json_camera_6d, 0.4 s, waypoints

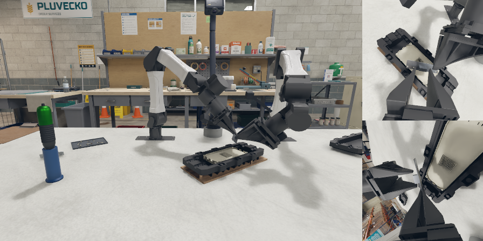R 195 46 721, 65 76 -6, -67 61 43, 1. L 205 49 684, -66 62 43, 36 -24 90, 30. Camera 312, 0 -98 -22
{"right": {"position": [0.195, 0.046, 0.721], "rotation": [-0.360, 0.238, -0.902, -0.667, 0.611, 0.428], "gripper": 0.001}, "left": {"position": [0.205, 0.049, 0.684], "rotation": [-0.660, -0.749, 0.063, 0.362, -0.243, 0.900], "gripper": 0.030}}

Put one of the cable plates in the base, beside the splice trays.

{"right": {"position": [0.195, 0.047, 0.721], "rotation": [-0.361, 0.240, -0.901, -0.666, 0.610, 0.429], "gripper": 0.000}, "left": {"position": [0.201, 0.052, 0.687], "rotation": [-0.660, -0.749, 0.061, 0.360, -0.244, 0.900], "gripper": 0.030}}
